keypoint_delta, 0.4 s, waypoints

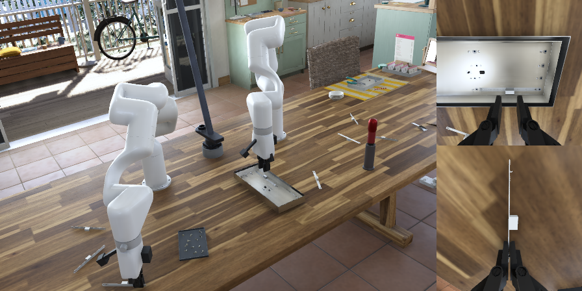R -320 895 893, 0 100 0, 7 0 100, 2. L 118 841 1434, 0 100 0, -50 0 87, 24. Camera 920, -4 46 89, 100 8 0

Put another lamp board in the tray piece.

R510461513507499503502500494 L522481477454494490490503511
